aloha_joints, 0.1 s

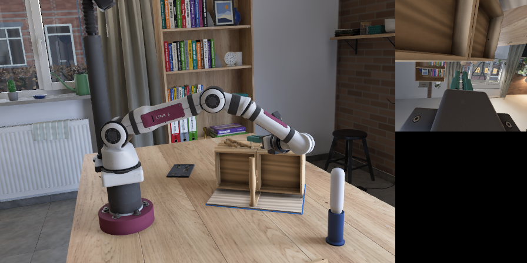R joints 20 68 58 7 143 -11, 452 49 205, -20 97 -14, -98 -21 -3, 6. Camera -18 -1036 523, 24 94 -23, 96 -26 -6
[0.357, 1.179, 1.011, 0.125, 2.495, -0.192, 0.08]

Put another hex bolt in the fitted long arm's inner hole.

[0.358, 1.182, 1.013, 0.127, 2.489, -0.193, 0.00]
